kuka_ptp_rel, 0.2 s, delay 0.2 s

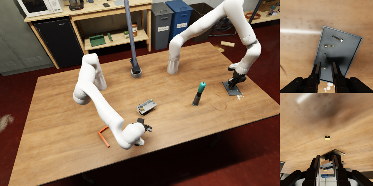R joints -2 76 -57 40 23 98 -61, 573 -98 97, -52 30 -80, -50 -87 -1, 28. L joints -45 43 0 96 0 42 43, 412 676 52, 0 0 -100, -3 100 0, 23. Camera 1001 -186 923, -64 13 -76, 26 96 -5

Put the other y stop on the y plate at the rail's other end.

R: PTP_REL {A1 2.46, A2 4.00, A3 0.36, A4 -9.35, A5 -0.35, A6 5.66, A7 3.25}
